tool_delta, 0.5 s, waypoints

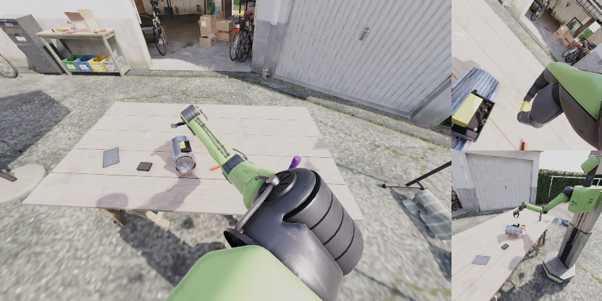R -175 561 610, 4 100 8, -27 -6 96, 10, tips 15 30 124, 15 64 125, 7 45 63, -10 42 57. Base. Head -48 50. Camera 801, 0 77 64, 100 0 0

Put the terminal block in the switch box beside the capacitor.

R523499498501502496490t500508498i501492498m500500500r500499501 B500500500 E500500
